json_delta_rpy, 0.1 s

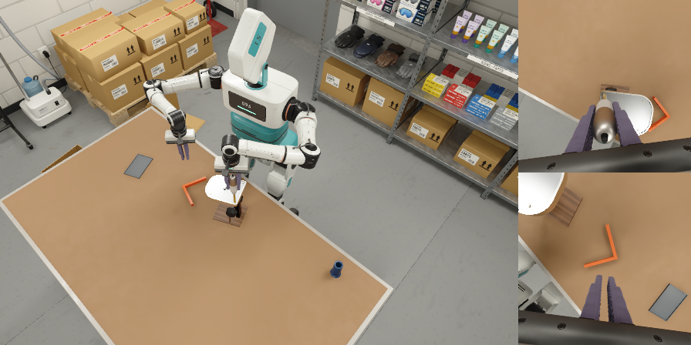R 410 -183 225, 0 -1 -100, 60 -80 0, 12. L 480 157 323, 0 0 -100, 49 -87 0, 33. Base. Camera 1201 757 1615, -51 -34 -79, -55 84 0

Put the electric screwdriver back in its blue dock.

{"left": {"position": {"x": -0.4, "y": 2.2, "z": 7.9}, "rotation": {"roll": 0.0, "pitch": -0.1, "yaw": 0.5}, "grip": 0.18}}
